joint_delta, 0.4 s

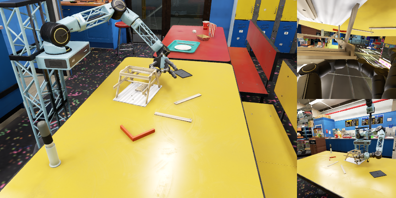R joints -57 76 -41 84 -26 78 39, 693 110 128, -1 -99 -16, 100 0 -7, 0, tips 0 -13 158, 30 110 168, 0 10 160, -30 110 168. Torso joints 508. Base. Camera 826 -1326 729, -12 86 -49, 99 14 -1

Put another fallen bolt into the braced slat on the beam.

R499495498504498499498500t500501499i500501500m500497498r500501500
